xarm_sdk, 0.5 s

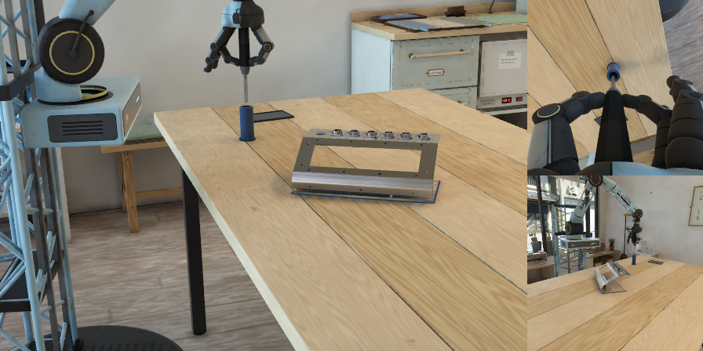R 436 468 216, -3 0 -100, -97 26 3, 21, tips 0 -26 158, 30 95 177, 0 18 160, -30 95 176. Camera 408 -1680 579, 3 95 -31, 100 -4 -3
arm.set_servo_cartesian([435.6, 468.3, 215.7, 178.5, -0.4, -104.9])
arm.set_gripper_position(119)
arm.move_thumb(0.0, -26.3, 157.8)
arm.move_index(30.3, 94.5, 176.5)
arm.move_middle(0.0, 18.4, 160.3)
arm.move_ring(-30.3, 95.1, 176.4)

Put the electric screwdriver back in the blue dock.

arm.set_servo_cartesian([434.9, 468.0, 163.7, 178.6, -0.4, -104.9])
arm.set_gripper_position(36)
arm.move_thumb(0.0, -14.2, 152.6)
arm.move_index(30.3, 95.1, 176.1)
arm.move_middle(0.0, -2.4, 147.6)
arm.move_ring(-30.3, 95.5, 176.3)
